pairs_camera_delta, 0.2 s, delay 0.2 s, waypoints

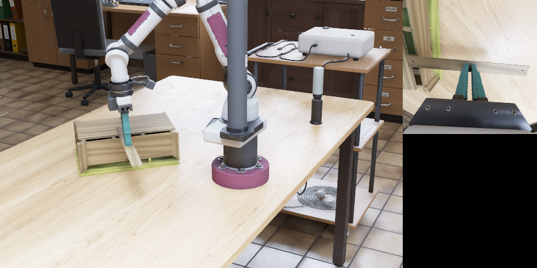R -207 18 1678, 7 93 37, 27 34 -90, 7. Camera 1517, -2 -93 -35

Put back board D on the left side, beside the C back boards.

position x=-4 y=-14 z=+31 rotation rx=+0.8 ry=+16.0 rz=+6.2 grip=-7
